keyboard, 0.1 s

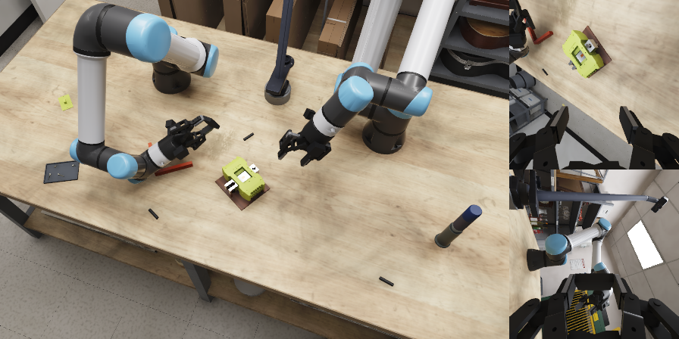R -176 1041 773, 83 -42 38, -41 -91 -11, 50. L 100 979 613, -47 88 -10, 88 48 -1, 68. Camera 1221, -1 86 51, 100 1 0

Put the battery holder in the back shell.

R> d3 r6 w4 i4 e4 l2 x10 L> a15 r6 w16 q2 j2
